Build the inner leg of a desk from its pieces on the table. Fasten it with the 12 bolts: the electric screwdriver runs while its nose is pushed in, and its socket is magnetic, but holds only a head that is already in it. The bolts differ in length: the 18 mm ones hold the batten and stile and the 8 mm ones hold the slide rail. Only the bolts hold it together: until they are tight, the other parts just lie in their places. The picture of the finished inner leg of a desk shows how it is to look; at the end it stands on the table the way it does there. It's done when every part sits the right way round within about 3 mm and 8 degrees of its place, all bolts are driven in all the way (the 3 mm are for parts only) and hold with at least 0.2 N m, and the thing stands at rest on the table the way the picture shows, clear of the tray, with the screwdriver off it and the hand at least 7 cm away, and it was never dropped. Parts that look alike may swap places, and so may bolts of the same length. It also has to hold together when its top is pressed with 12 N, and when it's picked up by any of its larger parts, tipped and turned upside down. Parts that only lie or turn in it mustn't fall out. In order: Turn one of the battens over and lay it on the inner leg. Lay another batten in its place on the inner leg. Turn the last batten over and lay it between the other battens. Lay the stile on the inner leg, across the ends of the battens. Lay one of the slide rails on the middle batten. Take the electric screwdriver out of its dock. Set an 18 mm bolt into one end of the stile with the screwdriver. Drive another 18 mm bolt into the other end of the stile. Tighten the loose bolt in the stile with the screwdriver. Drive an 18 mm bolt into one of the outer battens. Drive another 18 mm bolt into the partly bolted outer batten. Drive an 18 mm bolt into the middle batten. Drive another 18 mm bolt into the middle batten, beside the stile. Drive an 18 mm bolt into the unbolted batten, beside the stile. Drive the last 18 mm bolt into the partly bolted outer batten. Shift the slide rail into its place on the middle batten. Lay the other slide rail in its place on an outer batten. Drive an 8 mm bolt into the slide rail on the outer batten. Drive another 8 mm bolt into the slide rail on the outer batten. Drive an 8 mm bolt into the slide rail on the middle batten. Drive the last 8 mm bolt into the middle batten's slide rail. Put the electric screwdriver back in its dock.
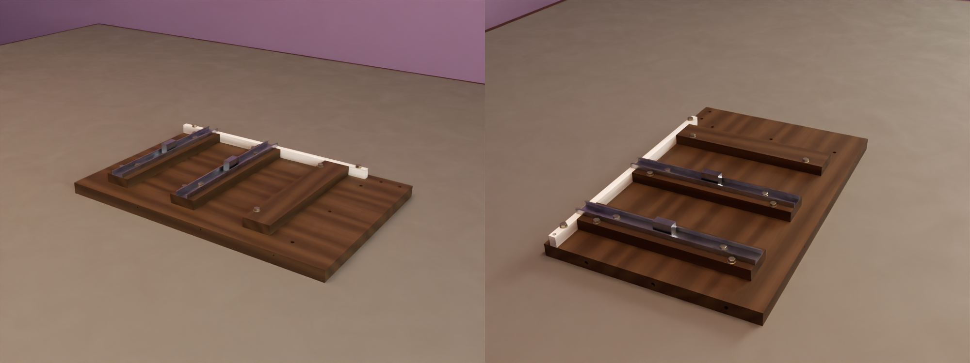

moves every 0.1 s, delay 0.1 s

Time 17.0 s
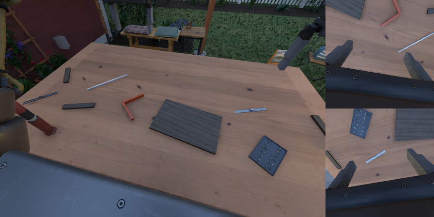C552 R592551314500600500403500523110e616485256 L475550371500600500403500523110e449489314 E514552

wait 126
R500498500 L500498500
R500494500e500495500 L500494500e500495500
R500489500e501489500 L500489500e499488500
R500484499e501483500 L499484499e498483501
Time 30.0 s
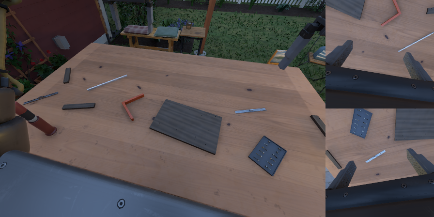C552 R592551314500600500403500523110e616485256 L475549371500600500403500523110e449489314 E514552

R500480499e500479500 L499479499e499479501
R500475500e500474500 L500475500e499474500
R499471500e501471501 L501471500e500470500
R500467500e501467501 L500467500e499467502
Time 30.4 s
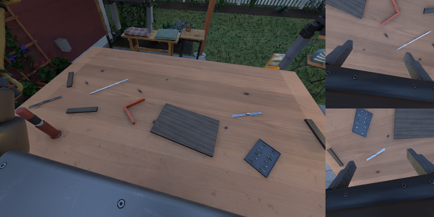C552 R592550314500600500403500523110e616486256 L475549371500600500403500523110e449489314 E514552

R500465499e503462501 L500465500e498463504
R500464500e505458502 L500464500e497459506
R499463500e508456504 L500463500e495455508
R499464500e512454507 L501463501e493453512
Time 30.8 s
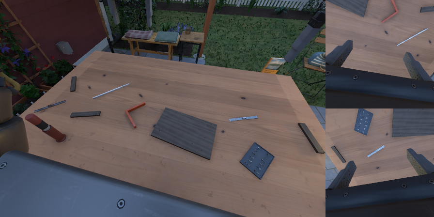C552 R592545314500600500403500523110e613483255 L475544371501600502403501523110e450487311 E514552

R500464500e516453509 L501464501e492452516
R500467500e519453511 L501466501e490451520
R500469501e522453513 L501469502e489451522
R500472501e525455515 L501472502e489452524
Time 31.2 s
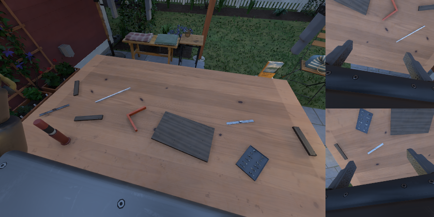C552 R592541314499600502403499523110e610480253 L475539371503600504403502523110e451485308 E514552

R500477500e527458516 L501476502e489454524
R500482500e527462516 L501480502e489458524
R500487500e527469516 L501486502e489464524
R500492501e525475514 L502492503e489472523
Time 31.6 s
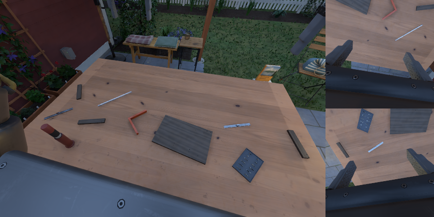C552 R592542313499600501403499523110e610480253 L475540371502600503403501523110e451485308 E514552

R500497501e521482512 Le490480521
Re516488509 Le491487517
Le494492511
hold
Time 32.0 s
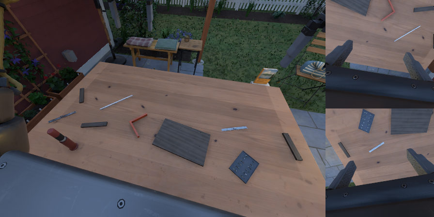C552 R592550314500600500403500523110e615485256 L475549372500600500403500523110e449489313 E514552

hold
hold
L500498499
hold
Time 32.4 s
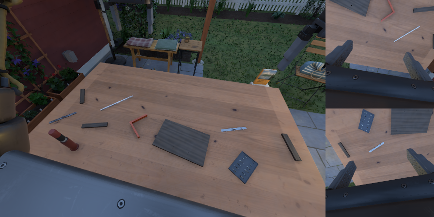C552 R592552314500600500403500523110e616485256 L475550372500600500403500523110e449489314 E514552

hold
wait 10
E497502
E482511
E460525
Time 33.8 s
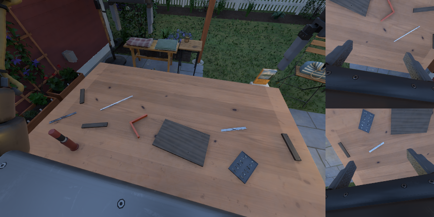C552 R592551314500600500403500523110e616485257 L475550371500600500403500523110e448489314 E514552

E445533
E450530
hold
hold
